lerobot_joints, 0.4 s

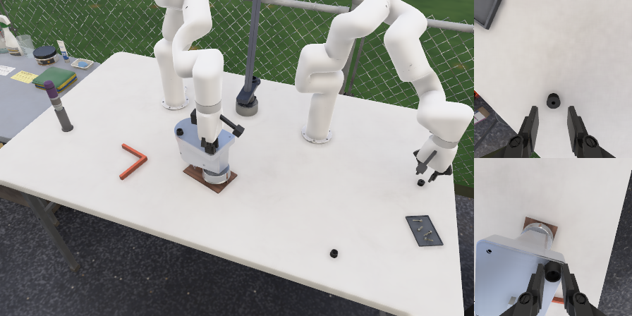R joints 79 24 -46 94 18 69 -61, 482 41 222, 0 0 -100, 100 0 0, 24. L joints -22 15 -48 134 18 37 -114, 206 743 68, 0 0 -100, -50 -87 0, 40. Camera 1255 409 1010, -66 -24 -71, -34 94 0
{"right_j1.pos": 79.0, "right_j2.pos": 24.0, "right_j3.pos": -45.7, "right_j4.pos": 94.5, "right_j5.pos": 18.4, "right_j6.pos": 69.2, "right_j7.pos": -60.6, "right_grip.pos": 27, "left_j1.pos": -22.3, "left_j2.pos": 14.6, "left_j3.pos": -48.0, "left_j4.pos": 134.2, "left_j5.pos": 17.9, "left_j6.pos": 37.3, "left_j7.pos": -113.8, "left_grip.pos": 44}

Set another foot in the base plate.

{"right_j1.pos": 79.0, "right_j2.pos": 24.0, "right_j3.pos": -45.7, "right_j4.pos": 94.5, "right_j5.pos": 18.4, "right_j6.pos": 69.2, "right_j7.pos": -60.6, "right_grip.pos": 27, "left_j1.pos": -23.3, "left_j2.pos": 16.1, "left_j3.pos": -46.6, "left_j4.pos": 134.6, "left_j5.pos": 19.9, "left_j6.pos": 35.9, "left_j7.pos": -115.2, "left_grip.pos": 38}
